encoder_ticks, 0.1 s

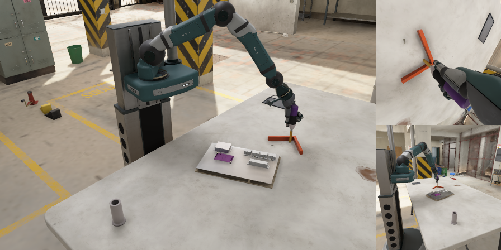R joints -50 57 90 -5 -107, 521 484 129, 85 11 -52, -46 63 -62, 0, tips 71 93 78, 22 51 86, 5 42 73. Torso joints 716. Base. Camera 1281 -623 815, -74 48 -48, 56 83 -4
1485,2692,3077,1992,828,0,71,93,78,22,51,86,5,42,73,716,0,0,2048

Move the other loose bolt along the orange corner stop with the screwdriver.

1484,2692,3079,1992,829,0,65,95,79,22,48,80,5,44,67,716,0,0,2048
